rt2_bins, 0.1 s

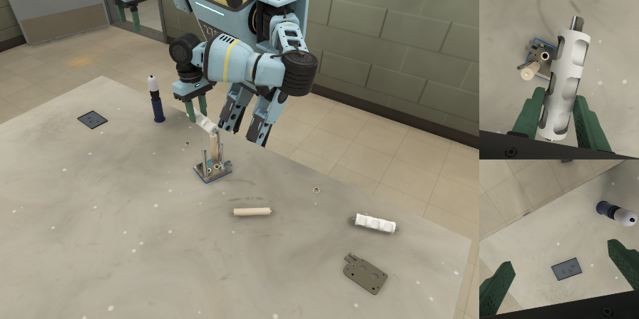R 357 -243 361, 0 0 -100, 0 100 0, 110. L 424 299 249, -1 13 -99, 100 9 0, 34. Base. Camera 879 1043 853, -47 -57 -67, -77 64 0

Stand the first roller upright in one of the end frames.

0 128 128 128 128 128 128 0 127 131 128 128 128 129 254 128 128 128
